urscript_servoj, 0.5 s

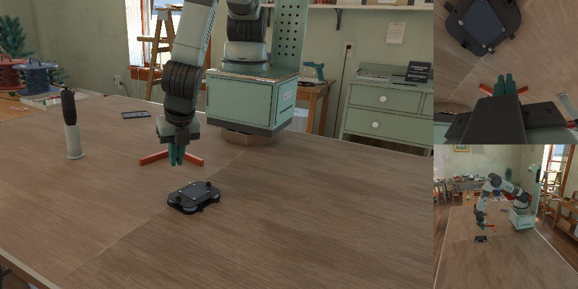R joints -17 53 -9 106 -8 34 -35, 420 -1 69, -18 -24 -95, 80 -59 0, 6. Camera 1023 478 414, -80 -48 -37, -52 85 3
servoj([-0.2948, 0.9310, -0.1519, 1.8472, -0.1441, 0.5955, -0.6156])
rq_move(238)

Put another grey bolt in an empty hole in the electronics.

servoj([-0.5449, 1.1144, -0.1474, 1.4743, -0.2104, 0.9509, -0.5287])
rq_move(255)
